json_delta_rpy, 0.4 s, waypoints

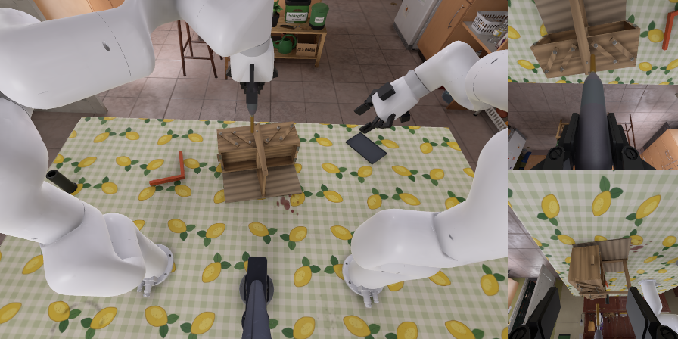R 480 -326 254, 0 57 -82, -100 -1 0, 75. L 458 31 390, 33 2 -95, -3 100 1, 31. Camera -89 3 796, 55 2 -83, 4 -100 0

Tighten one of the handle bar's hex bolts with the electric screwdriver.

{"left": {"position": {"x": 25.8, "y": -14.0, "z": 1.1}, "rotation": {"roll": 0.0, "pitch": -0.1, "yaw": 0.0}, "grip": 0.01}}
